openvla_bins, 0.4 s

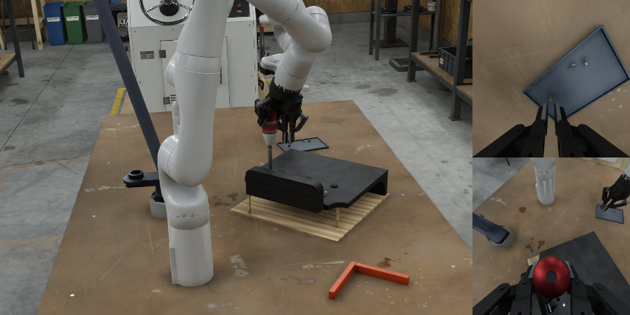R 87 -103 1685, -27 58 77, 84 -24 48, 37. L 171 -71 2152, -1 96 28, 91 12 -39, 10. Camera 814, -4 -92 -38

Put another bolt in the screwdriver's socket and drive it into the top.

128 130 129 128 128 128 82 128 128 128 128 128 128 30
